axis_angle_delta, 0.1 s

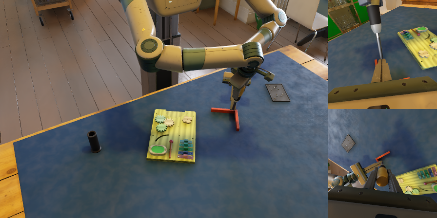R 598 6 1004, -27 24 -93, 25 -92 -31, 35. L 543 54 849, 60 -50 -62, -64 -77 0, 2. Base. Camera 1206 -673 1736, -64 34 -69, 47 88 0

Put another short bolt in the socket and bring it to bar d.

right position: 0.0 0.1 0.0; rotation: 0.25 -0.25 0.93 14.5; gripper: 0.0
left position: 0.0 0.0 0.0; rotation: -0.74 -0.64 -0.21 0.1; gripper: 0.0
base: 0.0 0.0 0.0
